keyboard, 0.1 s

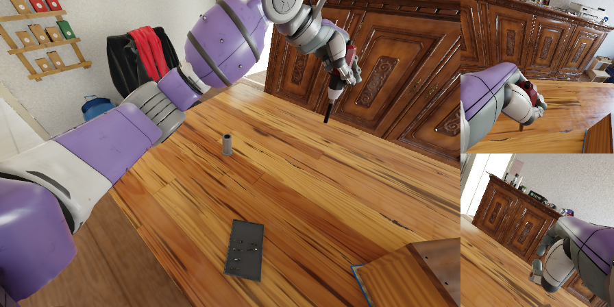R 521 253 159, 13 85 52, 40 -52 76, 2, tips 18 34 107, 18 59 108, 6 43 74, -10 41 66. L 254 164 376, 55 70 -46, -61 -4 -79, 0, tips 14 -41 122, 23 -46 124, 8 -50 123, -10 -43 56. Base. Head 28 46. Camera 556, 0 72 70, 100 0 0

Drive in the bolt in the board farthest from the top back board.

B 2 -7 -1.6
